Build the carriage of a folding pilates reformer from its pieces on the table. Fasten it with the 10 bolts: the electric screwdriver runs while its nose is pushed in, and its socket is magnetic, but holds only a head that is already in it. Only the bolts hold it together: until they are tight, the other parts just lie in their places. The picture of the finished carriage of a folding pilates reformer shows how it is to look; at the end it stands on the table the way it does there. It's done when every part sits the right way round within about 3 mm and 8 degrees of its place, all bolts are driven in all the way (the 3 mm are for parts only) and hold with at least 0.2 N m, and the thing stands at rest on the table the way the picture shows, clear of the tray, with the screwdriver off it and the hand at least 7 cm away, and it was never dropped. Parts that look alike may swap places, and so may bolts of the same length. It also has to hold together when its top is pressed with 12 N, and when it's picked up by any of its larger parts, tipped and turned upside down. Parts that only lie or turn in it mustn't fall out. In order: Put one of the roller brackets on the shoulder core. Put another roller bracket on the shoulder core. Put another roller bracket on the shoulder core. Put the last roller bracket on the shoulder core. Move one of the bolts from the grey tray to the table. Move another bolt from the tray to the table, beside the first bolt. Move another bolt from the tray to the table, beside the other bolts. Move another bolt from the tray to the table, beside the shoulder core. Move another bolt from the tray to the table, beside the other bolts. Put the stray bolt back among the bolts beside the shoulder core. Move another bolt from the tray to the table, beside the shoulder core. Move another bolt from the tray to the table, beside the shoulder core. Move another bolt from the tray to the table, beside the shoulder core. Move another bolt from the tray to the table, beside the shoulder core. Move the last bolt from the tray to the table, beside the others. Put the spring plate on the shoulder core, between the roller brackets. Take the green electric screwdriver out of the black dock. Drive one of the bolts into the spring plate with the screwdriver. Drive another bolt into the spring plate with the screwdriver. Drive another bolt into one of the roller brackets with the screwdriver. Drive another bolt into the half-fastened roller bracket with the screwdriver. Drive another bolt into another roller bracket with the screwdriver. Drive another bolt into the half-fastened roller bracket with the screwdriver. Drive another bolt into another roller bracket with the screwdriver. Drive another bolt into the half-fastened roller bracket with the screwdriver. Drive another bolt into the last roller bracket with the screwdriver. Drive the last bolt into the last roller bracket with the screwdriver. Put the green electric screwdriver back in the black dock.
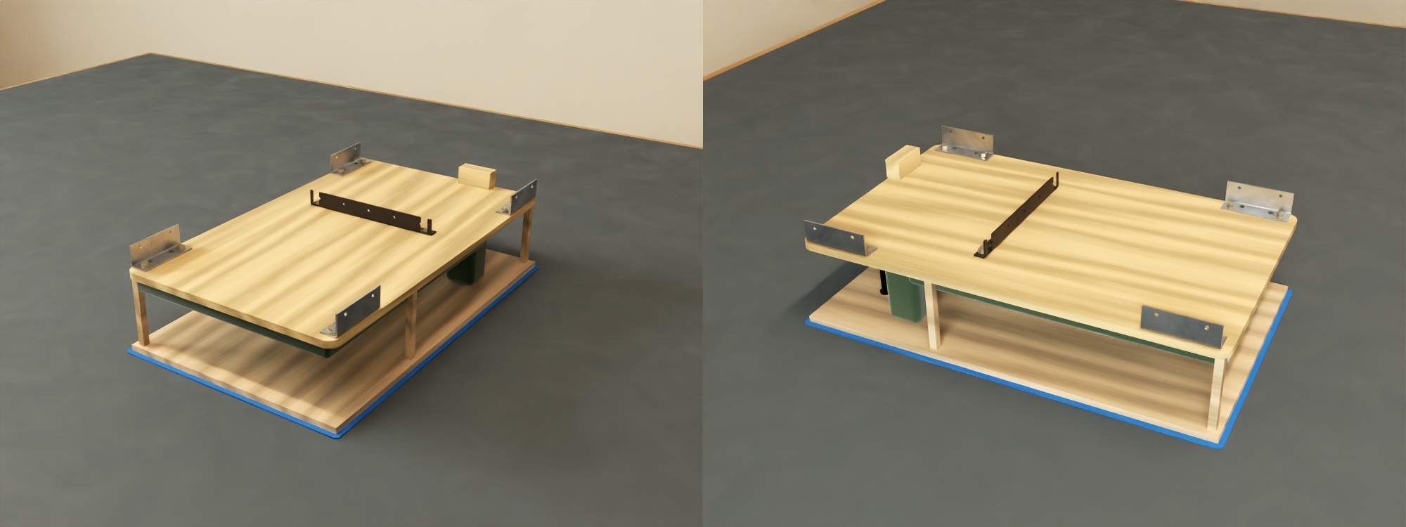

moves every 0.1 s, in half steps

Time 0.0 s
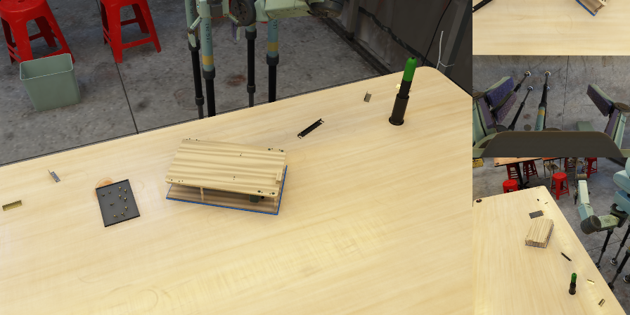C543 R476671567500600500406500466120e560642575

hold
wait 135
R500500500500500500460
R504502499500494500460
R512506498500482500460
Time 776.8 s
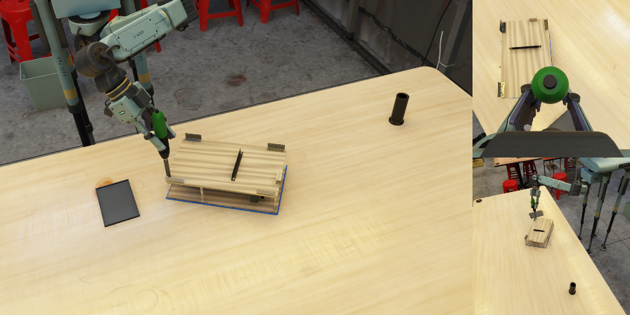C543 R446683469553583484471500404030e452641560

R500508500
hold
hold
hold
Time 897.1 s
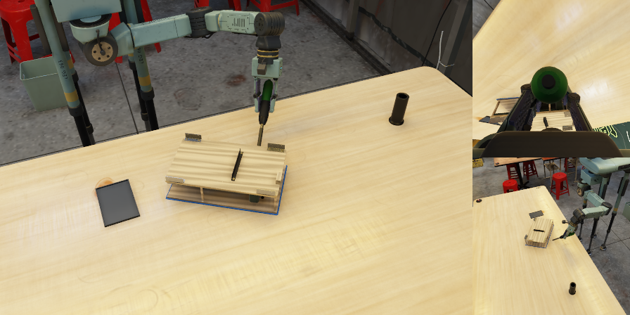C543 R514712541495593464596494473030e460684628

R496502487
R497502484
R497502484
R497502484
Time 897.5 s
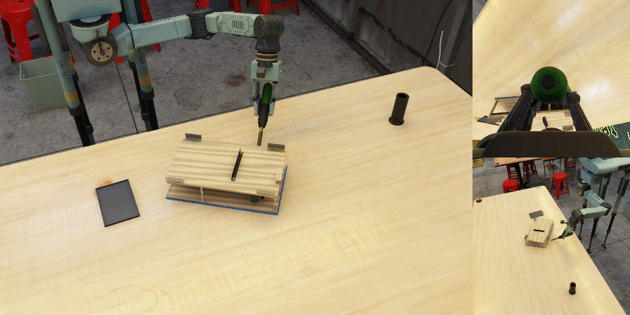C543 R513713537495593464596494473030e461684626

R495500485
R493498485
R496498487500502498500
R496498490499506492500
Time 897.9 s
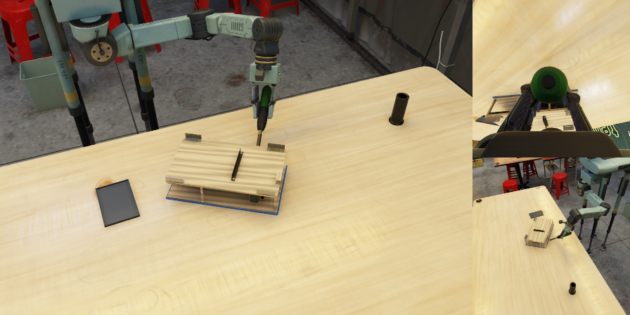C543 R512714534496593464596493472030e462684624

R497500494495512485500
R500500498494516475500
R500502500493520471500
R500500498493520473500
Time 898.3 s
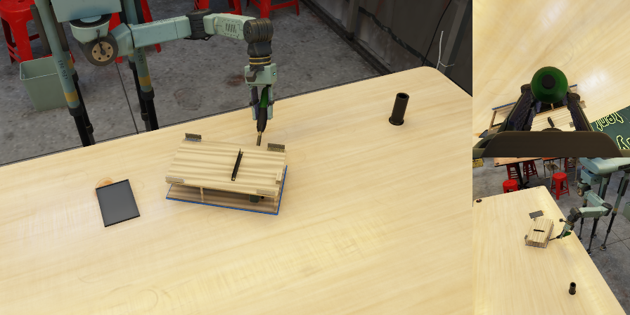C543 R512714534508591459589475461030e460687629

R500502498495514483500
R500502498499504496500
R500502500500492512500
R500504500502484524500
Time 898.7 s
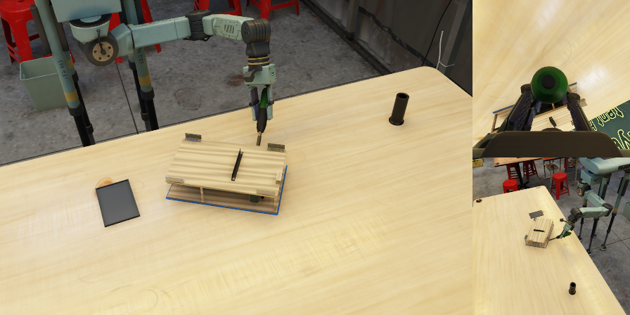C543 R512715534507591458589476462030e459688630

R500506502504478534500
R498504500505472542500
R498504500507470543500
R498502498510470545500
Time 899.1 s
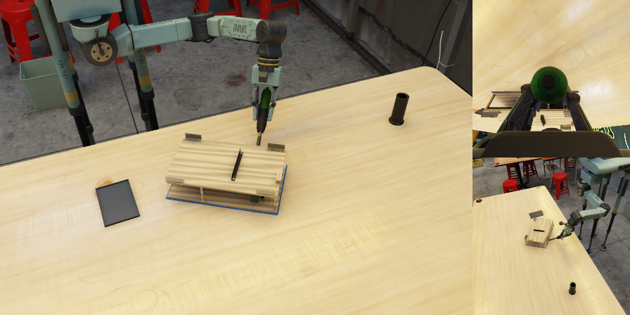C543 R512715534488591461598504479030e462686624

R498498498511470543500
R497496496513470542500
R499494494515474538500
R499494494514478532500
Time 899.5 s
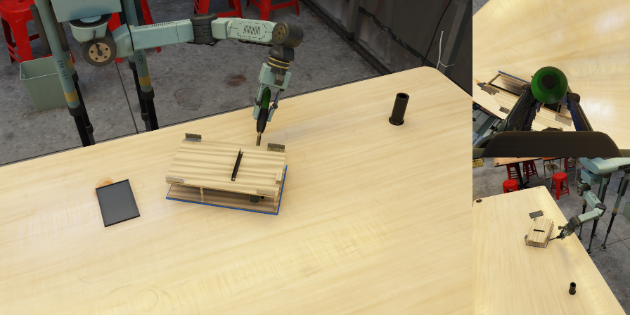C543 R512715534471589464595530498030e465684614

R499494494510482525500
R499496496507488517500
R501498496
R501500496502500498500
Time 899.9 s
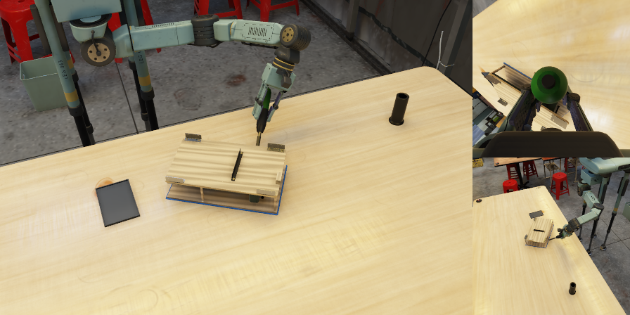C543 R512714533462586466590543507030e466682609

R500500498498504490500
R500502498495508485500
R500502498494514477500
R500500498493518471500
